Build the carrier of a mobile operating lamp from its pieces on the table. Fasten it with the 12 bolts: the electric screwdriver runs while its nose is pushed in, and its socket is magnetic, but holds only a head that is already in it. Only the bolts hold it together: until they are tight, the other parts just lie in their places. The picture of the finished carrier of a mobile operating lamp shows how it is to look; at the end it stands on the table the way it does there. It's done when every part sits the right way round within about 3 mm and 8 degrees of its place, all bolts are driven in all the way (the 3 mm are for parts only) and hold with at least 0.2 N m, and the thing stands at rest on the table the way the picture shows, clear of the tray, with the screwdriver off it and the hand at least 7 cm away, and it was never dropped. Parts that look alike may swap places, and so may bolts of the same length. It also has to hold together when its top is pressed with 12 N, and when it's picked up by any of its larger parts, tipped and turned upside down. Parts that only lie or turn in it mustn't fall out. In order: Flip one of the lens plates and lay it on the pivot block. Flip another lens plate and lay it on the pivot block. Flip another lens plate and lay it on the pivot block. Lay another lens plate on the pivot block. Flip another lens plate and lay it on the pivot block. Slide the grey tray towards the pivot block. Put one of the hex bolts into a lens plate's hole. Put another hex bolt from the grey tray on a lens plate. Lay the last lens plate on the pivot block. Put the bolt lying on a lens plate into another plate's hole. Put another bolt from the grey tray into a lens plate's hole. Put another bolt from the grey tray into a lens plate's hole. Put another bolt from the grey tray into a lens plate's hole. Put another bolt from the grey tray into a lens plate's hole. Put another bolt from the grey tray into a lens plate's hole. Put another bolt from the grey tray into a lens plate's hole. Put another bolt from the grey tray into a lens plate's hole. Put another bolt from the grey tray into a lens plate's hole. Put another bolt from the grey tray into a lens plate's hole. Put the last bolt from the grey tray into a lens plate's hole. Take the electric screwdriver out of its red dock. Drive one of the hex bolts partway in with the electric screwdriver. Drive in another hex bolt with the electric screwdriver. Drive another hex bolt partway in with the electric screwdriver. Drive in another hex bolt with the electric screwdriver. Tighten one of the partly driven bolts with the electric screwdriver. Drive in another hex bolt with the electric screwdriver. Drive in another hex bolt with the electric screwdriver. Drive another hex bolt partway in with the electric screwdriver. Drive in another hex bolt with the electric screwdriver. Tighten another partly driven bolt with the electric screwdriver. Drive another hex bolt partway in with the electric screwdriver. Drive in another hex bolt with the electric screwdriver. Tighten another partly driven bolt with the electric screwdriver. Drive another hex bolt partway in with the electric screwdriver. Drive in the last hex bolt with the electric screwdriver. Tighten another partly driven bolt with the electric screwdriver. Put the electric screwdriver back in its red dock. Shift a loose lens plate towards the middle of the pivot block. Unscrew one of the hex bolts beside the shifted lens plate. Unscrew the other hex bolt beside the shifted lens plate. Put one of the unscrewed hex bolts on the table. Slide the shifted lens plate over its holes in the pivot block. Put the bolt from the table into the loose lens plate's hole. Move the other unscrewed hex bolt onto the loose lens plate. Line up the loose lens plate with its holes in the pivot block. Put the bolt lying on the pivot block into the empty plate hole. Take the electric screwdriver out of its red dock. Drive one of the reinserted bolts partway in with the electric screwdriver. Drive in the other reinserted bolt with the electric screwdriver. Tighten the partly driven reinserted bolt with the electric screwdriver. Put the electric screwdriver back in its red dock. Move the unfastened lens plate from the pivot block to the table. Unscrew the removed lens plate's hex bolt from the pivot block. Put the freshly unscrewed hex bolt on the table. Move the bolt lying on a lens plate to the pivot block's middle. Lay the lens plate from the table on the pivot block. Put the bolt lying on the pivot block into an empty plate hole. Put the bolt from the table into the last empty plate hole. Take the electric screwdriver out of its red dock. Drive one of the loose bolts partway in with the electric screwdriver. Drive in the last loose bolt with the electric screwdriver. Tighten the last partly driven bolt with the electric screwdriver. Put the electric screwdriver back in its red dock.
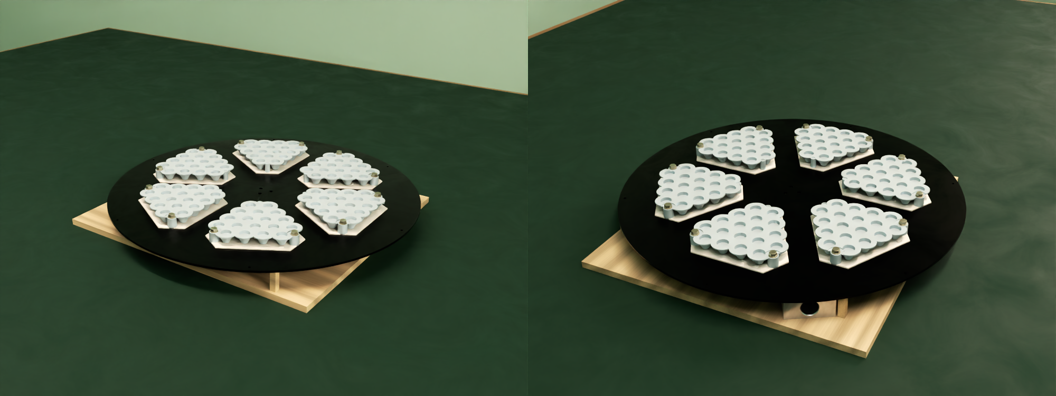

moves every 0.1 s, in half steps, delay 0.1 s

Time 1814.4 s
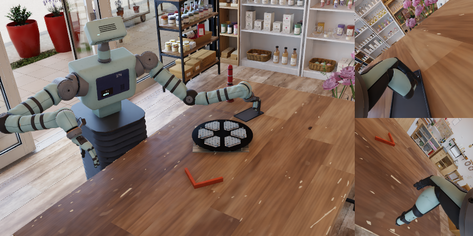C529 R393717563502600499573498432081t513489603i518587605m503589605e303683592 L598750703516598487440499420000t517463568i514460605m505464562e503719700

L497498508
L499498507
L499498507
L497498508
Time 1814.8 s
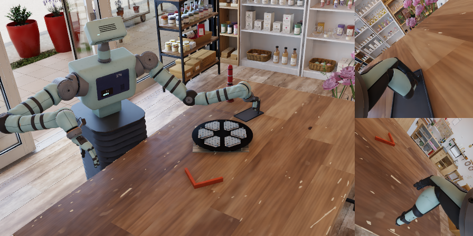C529 R393717563502600499573498432081t513489603i518587605m503589605e303683592 L598750704516598487440499420000t517463568i514460605m505464562e503720701

L499498507
L500496506
L500496506
hold
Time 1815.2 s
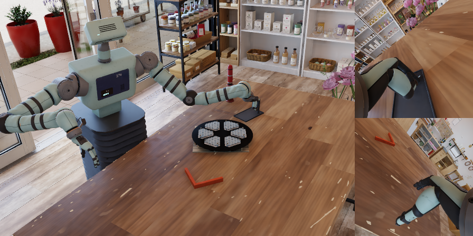C529 R393717563502600499573498432081t513489603i518587605m503589605e303683592 L598750706516598487440499420000t517463568i514460605m505464562e503720702

hold
hold
hold
hold
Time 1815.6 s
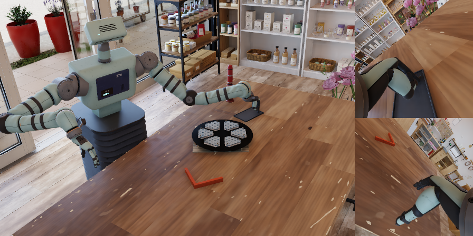C529 R393717563502600499573498432081t513489603i518587605m503589605e303683592 L598750706516598487440499420000t517463568i514460605m505464562e503720702

hold
hold
L497496500
L497492500
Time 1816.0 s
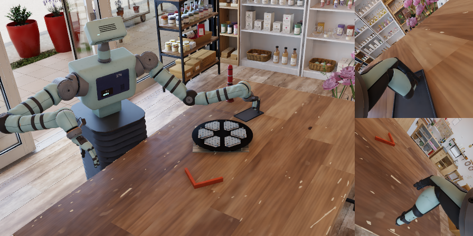C529 R393717563502600499573498432081t513489603i518587605m503589605e303683592 L598750706516598487440499420000t517463568i514460605m505464562e503720701

L497486503
L497480503
L497474506
L497474508
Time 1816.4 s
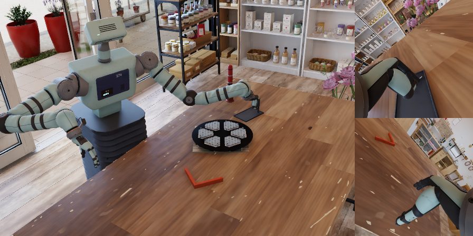C529 R393717563502600499573498432081t513489603i518587605m503589605e303683592 L598747706516598487440499420000t517463568i514460605m505464562e503720701

L497480506
L497486503
hold
hold
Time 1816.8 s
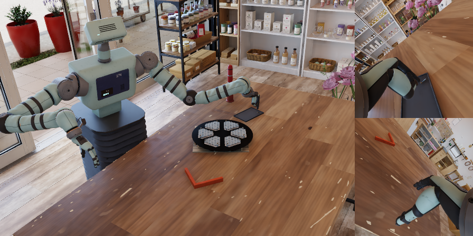C529 R393717563502600499573498432081t513489603i518587605m503589605e303683592 L597744707516598487440499420000t517463568i514460605m505464562e503719700

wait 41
Li500499500
Lt500500509i499490502
Lt498511528i498473504
Lt496533536i498463502
Lt496543527i499460498
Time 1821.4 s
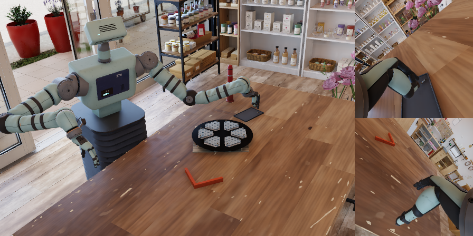C529 R393717563502600499573498432081t513489603i518587605m503589605e303683592 L597744707516598487440499420007t516471593i513440608m505464562e503719700

Lt497538511i500471496
Lt499523500
hold
hold
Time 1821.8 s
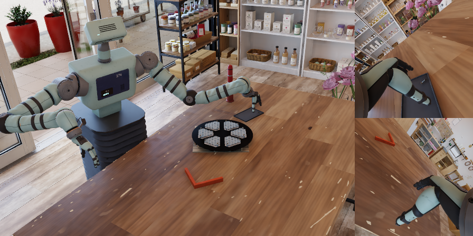C529 R393717563502600499573498432081t513489603i518587605m503589605e303683592 L597744707516598487440499420059t513510603i513413605m505464562e503719700

hold
Lt500498501i500503501
L499498501t500492501i500508498
L499500501t500489497i500512492
L497502503497498500500t500489494i500511489
L499502504496496499500i500510488
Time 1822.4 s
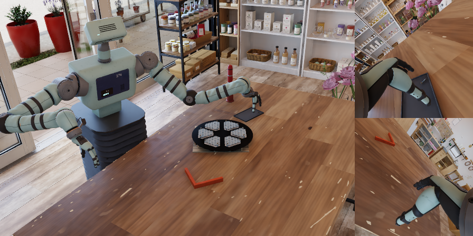C529 R393717563502600499573498432081t513489603i518587605m503589605e303683592 L597744707516598487440499420046t512503603i513425601m505464562e503720700

L499502504t501497495i501510493
L497504506497498500500t497502492i501510496
L497504506496496499500i501509499
L499504507496496499500t498501488i500505500
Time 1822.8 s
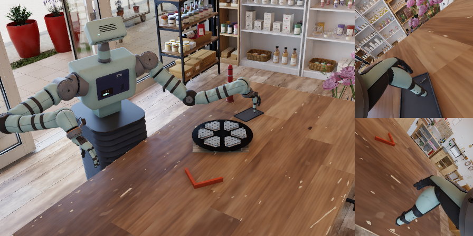C529 R393717563502600499573498432081t513489603i518587605m503589605e303683592 L597746708517597485442497419029t514492601i514437591m505464562e503720701

L500504506t499494492i500504500
L500504506497498497500t500490495
L499502504t501490497
L497500503497498500500t501494499
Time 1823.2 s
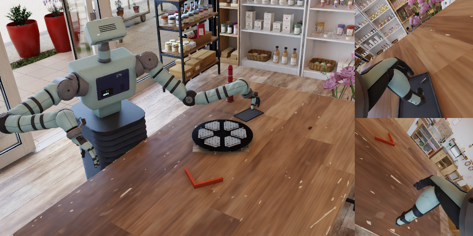C529 R393717563502600499573498432081t513489603i518587605m503589605e303683592 L597747709519597483444496417021t513487591i514441592m505464562e502721701

hold
L499498501500500500500t500498500
Lt500497500
Lt500500499i500502499
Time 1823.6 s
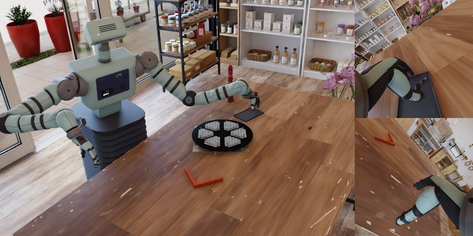C529 R393717563502600499573498432081t513489603i518587605m503589605e303683592 L597748709518597482444495417016t514481591i514442591m505464562e502721701

L499496501t500494498i501508497m500500498
Lt501489496i502512495m501500497
Lt501489497i502511496
Lt500503501i499494502m500500502
